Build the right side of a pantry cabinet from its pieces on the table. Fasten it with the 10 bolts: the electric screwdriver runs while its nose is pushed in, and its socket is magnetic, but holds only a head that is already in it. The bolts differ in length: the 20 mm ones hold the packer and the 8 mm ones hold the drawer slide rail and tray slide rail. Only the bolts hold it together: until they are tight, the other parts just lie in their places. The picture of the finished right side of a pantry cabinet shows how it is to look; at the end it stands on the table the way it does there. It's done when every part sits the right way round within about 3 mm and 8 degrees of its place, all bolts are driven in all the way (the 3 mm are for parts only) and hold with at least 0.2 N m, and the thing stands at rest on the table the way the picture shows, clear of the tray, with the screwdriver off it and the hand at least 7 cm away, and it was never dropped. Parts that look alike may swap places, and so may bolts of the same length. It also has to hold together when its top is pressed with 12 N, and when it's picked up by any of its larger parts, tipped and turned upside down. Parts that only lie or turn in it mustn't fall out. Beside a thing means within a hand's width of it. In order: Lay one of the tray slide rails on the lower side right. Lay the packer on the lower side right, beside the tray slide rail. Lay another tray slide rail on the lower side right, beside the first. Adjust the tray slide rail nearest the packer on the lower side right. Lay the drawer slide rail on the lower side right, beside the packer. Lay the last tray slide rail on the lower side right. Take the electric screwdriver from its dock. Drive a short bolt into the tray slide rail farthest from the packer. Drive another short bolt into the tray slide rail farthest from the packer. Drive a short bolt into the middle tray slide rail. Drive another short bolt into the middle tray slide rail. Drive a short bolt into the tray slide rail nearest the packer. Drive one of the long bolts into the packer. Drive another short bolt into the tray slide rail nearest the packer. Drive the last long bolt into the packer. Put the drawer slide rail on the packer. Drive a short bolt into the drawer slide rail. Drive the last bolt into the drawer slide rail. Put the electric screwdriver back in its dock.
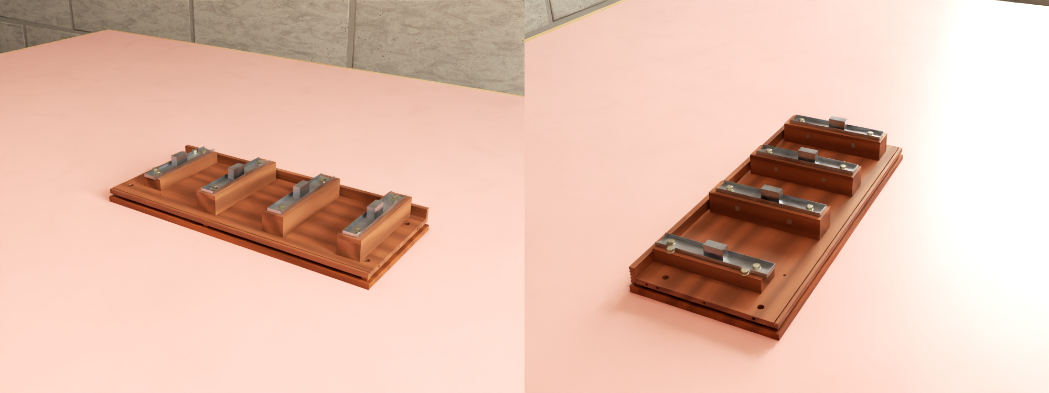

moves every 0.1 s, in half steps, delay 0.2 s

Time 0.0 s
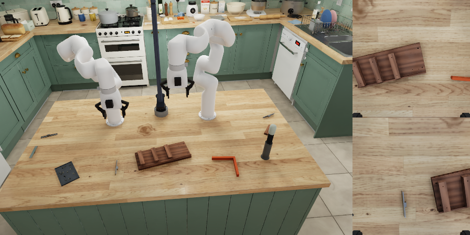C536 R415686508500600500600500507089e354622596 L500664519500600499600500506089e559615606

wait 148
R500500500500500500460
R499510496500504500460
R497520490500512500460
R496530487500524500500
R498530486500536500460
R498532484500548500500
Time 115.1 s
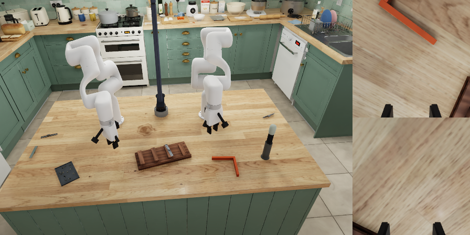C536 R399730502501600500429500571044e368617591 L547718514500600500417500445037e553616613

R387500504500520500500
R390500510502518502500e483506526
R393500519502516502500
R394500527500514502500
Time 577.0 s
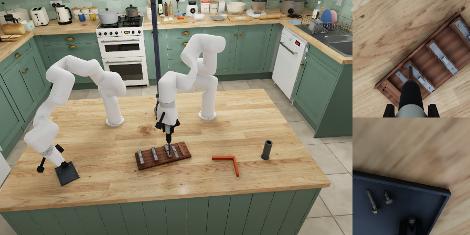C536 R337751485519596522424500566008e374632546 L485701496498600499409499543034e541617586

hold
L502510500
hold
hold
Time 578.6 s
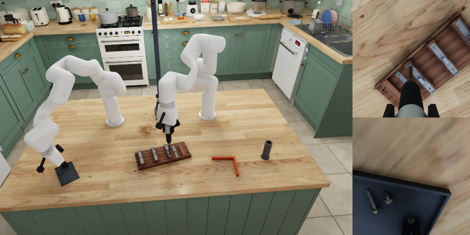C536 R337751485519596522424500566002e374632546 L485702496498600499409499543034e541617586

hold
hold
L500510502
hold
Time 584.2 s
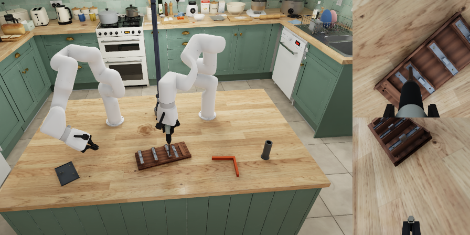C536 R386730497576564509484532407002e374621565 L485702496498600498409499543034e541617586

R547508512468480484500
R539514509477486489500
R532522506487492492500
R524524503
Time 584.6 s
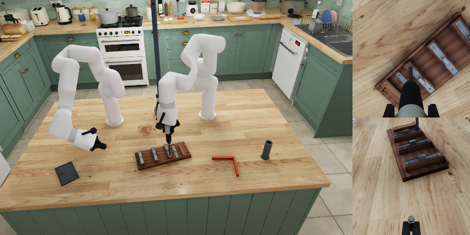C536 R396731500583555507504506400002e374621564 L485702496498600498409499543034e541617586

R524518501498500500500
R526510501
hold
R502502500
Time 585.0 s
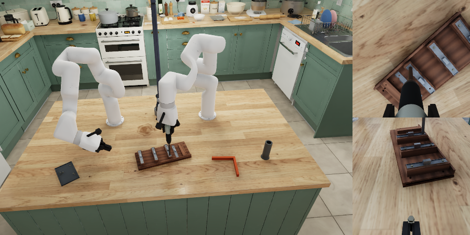C536 R401735501584553507507502400002e374622562 L485702496498600498409499543034e541617586

hold
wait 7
L502508500500498500500
L506506499502494502500
L513502496503492506500
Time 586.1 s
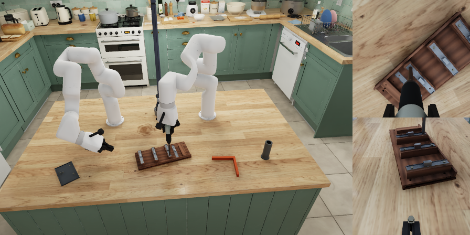C536 R402736501584554506506502400002e374622562 L485702496498600498409499542034e541617586

L523504491506494513500
L534506486508498517500
L543508481511498524500
L545510479511500524500
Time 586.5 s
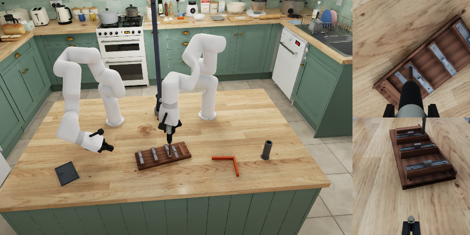C536 R402736501584554506506502400002e374622562 L488701494491600502408491539034e543617586

L547514480513500526500
L545516481511500524500
L540518483511498522500
L532516486510500517500
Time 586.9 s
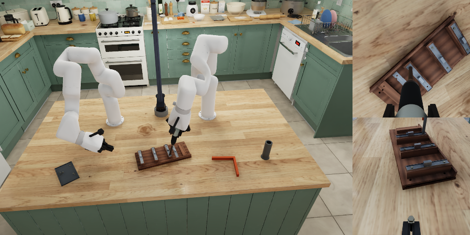C536 R402736501584554506506502400002e374622562 L498703490472595511412470537034e545618583

L524512489506500513500
L515500494503500508500
L506480497502500502500
L498454500
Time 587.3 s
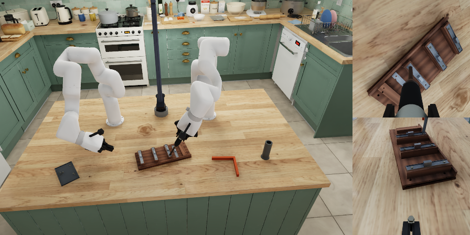C536 R402736501584554506506502400002e374622562 L504705487459590516417456534034e546619579

L490428499498502498500
L475422503496504498500
L455422506495504495500
L432432510493506495500
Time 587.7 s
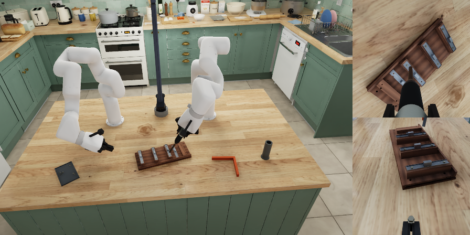C536 R402736501584554506506502400002e374622562 L503697487460590517417456535034e546618580

L412444513493506493500
L401460516493506493500
L393474517493506493500
L395480515491504495500
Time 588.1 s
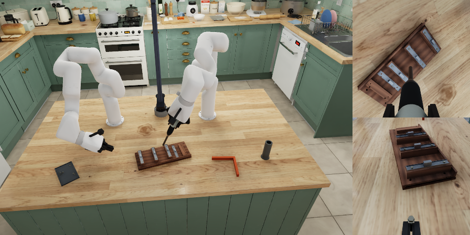C536 R402736501584554506506502400002e374622562 L488683489464592514417462540034e544618582

L395484517491506495500
L399482518491506495500
L399480518491506493500
L399480518491506493500
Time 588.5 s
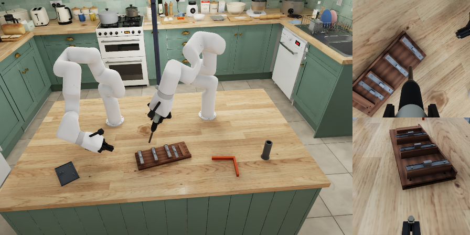C536 R402736501584554506506502400002e374622562 L469679492469594510417468545034e540619581

L397482519491506495500
L399484520493504495500
L395482519491504495500
L393486521491506493500
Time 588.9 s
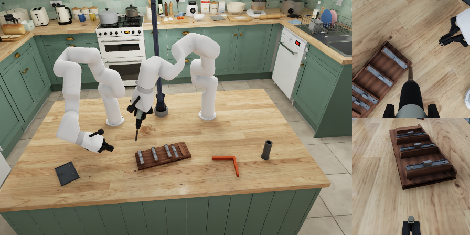C536 R402736501584554506506502400002e374622562 L448676496474596505417475550034e533622576

L397494519491506493500
L409508515493504495500
L426520513494504497500
L451530506
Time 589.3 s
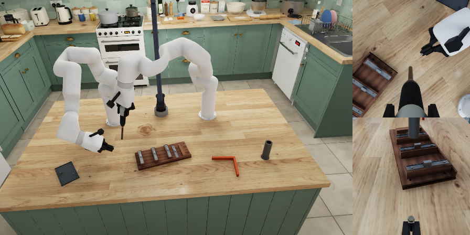C536 R402736501584554506506502400002e374622562 L425674501479598500418483555034e517632569

L478536501
L496528500
hold
hold
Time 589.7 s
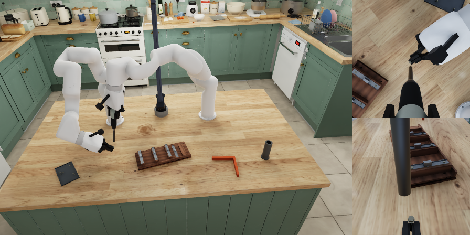C536 R402736501584554506506502400002e374622562 L416681502481598498419485556034e513635567

hold
hold
hold
hold
hold
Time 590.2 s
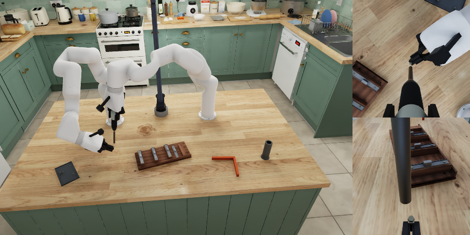C536 R402736501584554506506502400002e374622562 L416682502480598498419485556034e513635568

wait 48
R502498500
R504496502
R505492505
R505490507
R505490505
R505490505
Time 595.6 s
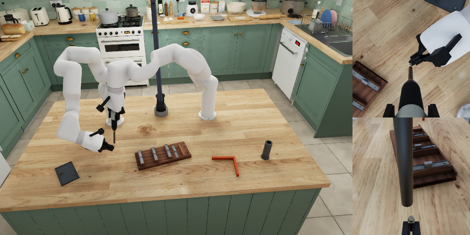C536 R403735501584554506506502400002e375621564 L416682502480598498419485556034e513635568

R504488502
R502486500
R500488498
R500490498
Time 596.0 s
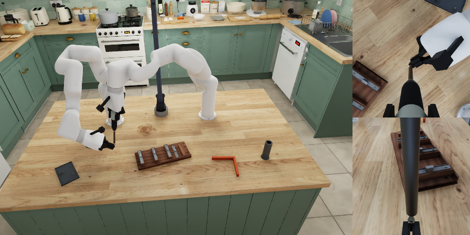C536 R404732502584554506506502400002e376620566 L416682502480598498419485556034e513635568

hold
R500496500
R500496500
R500496500
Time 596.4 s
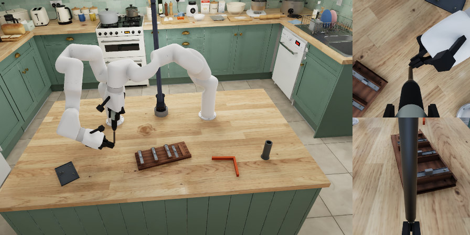C536 R404731502584554506506502400002e376620567 L416682502480598498419485556034e513635568

R500496500
R500496500
R500500500 L500498500
L500500500
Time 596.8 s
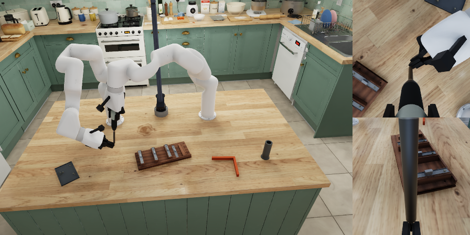C536 R404730502584554506506502400002e377620567 L416681502480598498419484556034e513635568

hold
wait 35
L500500500
L500500500502488500500
L500500500504472500500
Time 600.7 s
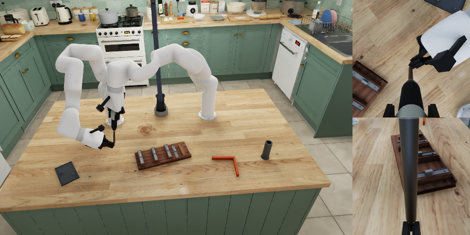C536 R404730502584554506506502400002e377620567 L416681502480598498419485556034e513635568

L500500502506462501500
L500500502506460499500
R500498500 L500498500508460499500
L500496500508460501500
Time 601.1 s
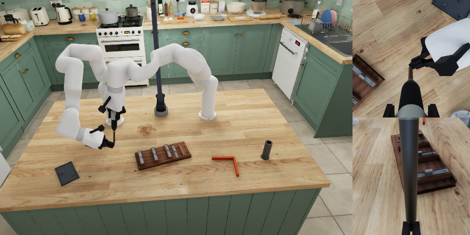C536 R404730502584554506506502400002e377620567 L416682502480598498409483538034e513635568

L500498500508460501500
L500498502506460501500
L500498500508460499500
L500498500508462499500
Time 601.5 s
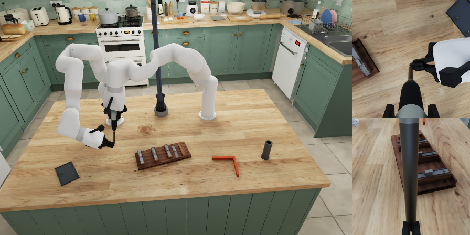C536 R404730502584554506506502400002e377620567 L416682502481598497402481510034e512635569

L500498498508460501500
L500498500506460501500
L500498500506460501500
L500498500508460501500
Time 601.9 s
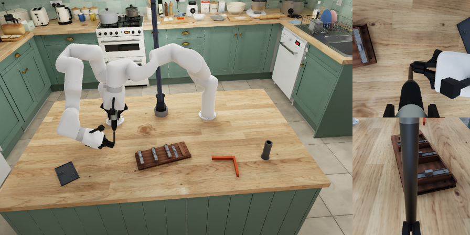C536 R404730502584554506506502400002e377620567 L416682502482598497403481485034e511635569

L500498500508460501500
L500498500508460499500
L500498500506460499500
L500500500506464501500
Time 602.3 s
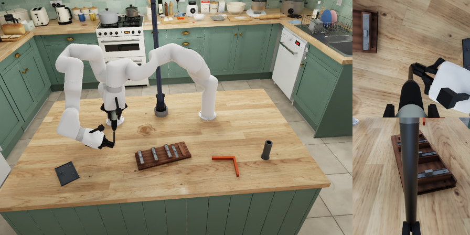C536 R404730502584554506506502400002e377620567 L417682502482598497413483453034e510636570

L500500500502486500500
L500500500498516500500
L500500500496522500500
L500500500498512500500
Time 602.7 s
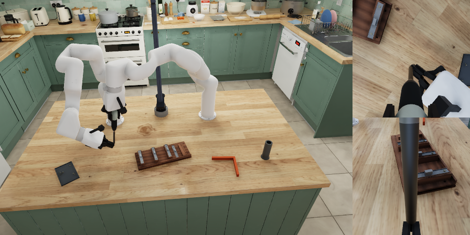C536 R404730502584554506506502400002e377620567 L417682502483598497423485438034e510636570

hold
hold
hold
hold
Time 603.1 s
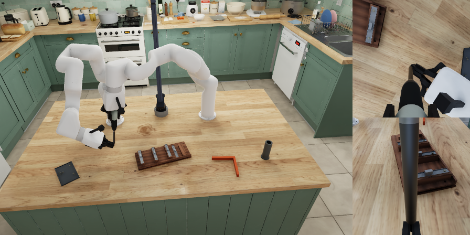C536 R404730502584554506506502400002e377620567 L416682502483598497417484446034e510636570

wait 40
R500500500500500500514
R500500500500500500505
hold
hold
hold
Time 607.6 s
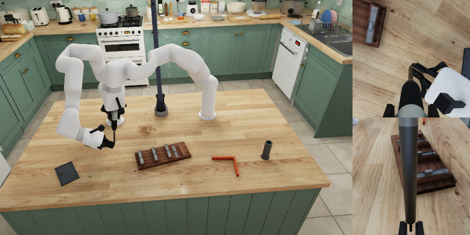C536 R404730502584554506506502400011e377620567 L416683502483599497417484446034e510637569

hold
hold
hold
R496500500 L500492500
R486502500 L502478500
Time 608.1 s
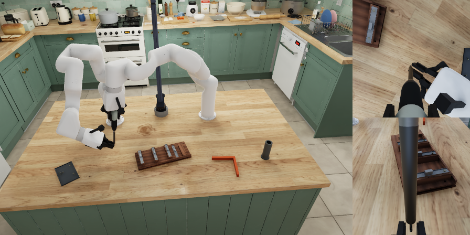C536 R404730502584554506506502400011e377620567 L416682502483598497417484446034e510636570

R472500497502502500500 L510466501
R465498494506504503500 L528458503
R459496487511508507500 L552464506500500498500
R457498487521514513500 L577474512500500496500
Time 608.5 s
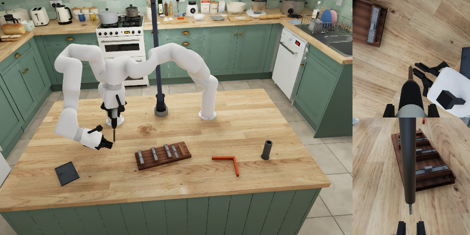C536 R400730501584554506505503400011e376620566 L418678502483598497417484446034e510636569

R453500486528522516500 L595492516501500494500
R453500486535528523500 L608504520501500494500
R453502486539534525500 L606508521501500494500
R457502487539536527500 L606514523501500492500
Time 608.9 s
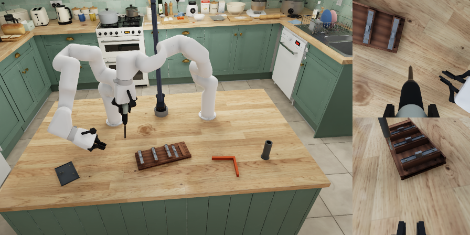C536 R390730498578562505489522403011e375620567 L437674505486599497417486446034e524624579

R451504488539540527500 L608518522501500492500
R453500486539542529500 L608516520501500492500
R449502488537544529500 L608518522501500492500
R451498486533546528500 L604516523501500492500
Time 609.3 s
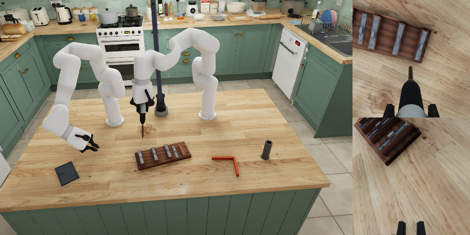C536 R380731496566575505457543420011e376619569 L459678509491600497416491446034e538617589

R449500486533548526500 L606514523501500494500
R451500486531548526500 L609512518501500494500
R449504486529550528500 L609518518501500492500
R451502486525552527500 L605524515501500492500
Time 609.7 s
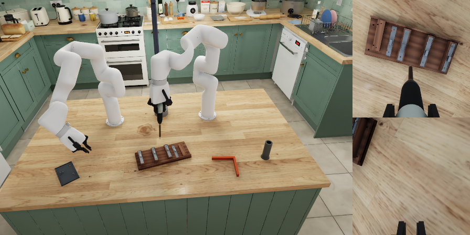C536 R370731493553585503427547450011e377619570 L481682514495600497416495446034e550615600

R451502486523552527500 L595534518501500494500
R451502488521554527500 L577544514500500496500e536504531
R453504488519554527500 L557550511500500496500
R453506488517556526500 L528546505
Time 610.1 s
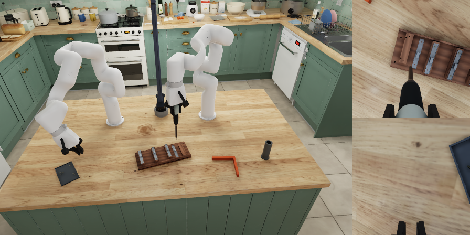C536 R360731490537593502408537489011e378618570 L500688517499600497416498446034e559616608

R455508488515556526500 L508532501
R455512488511556526500 L500516498
R453516488509556525500
R457522489507556525500
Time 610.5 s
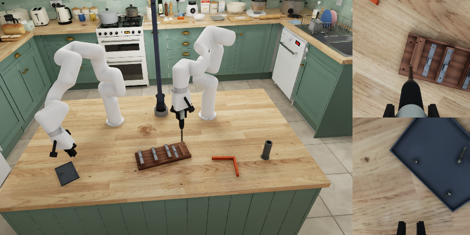C536 R350733487520598500407519530011e378619570 L504696518501600498416499446034e560616609

R461526489503554523500
R469532492501548520500
R476540495500538516500 L500498500
R484544496500526512500
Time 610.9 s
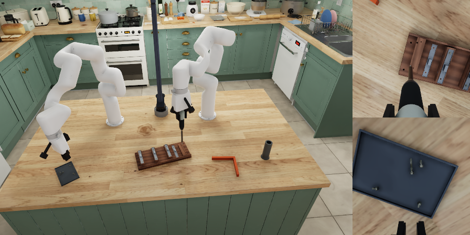C536 R342738485505600499423504563011e378620566 L504696518500600498416499446034e560616609

R490548499499516508500
R496544500500508504500
R500534500
R502516498
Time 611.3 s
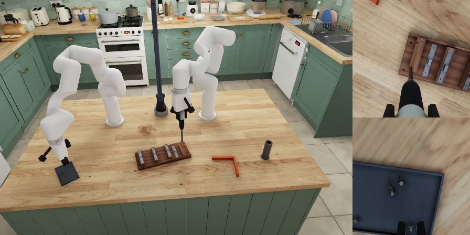C536 R340747485499600499432500573011e377622560 L504696518500600498416499446034e560616609

R500504500
hold
hold
hold
hold
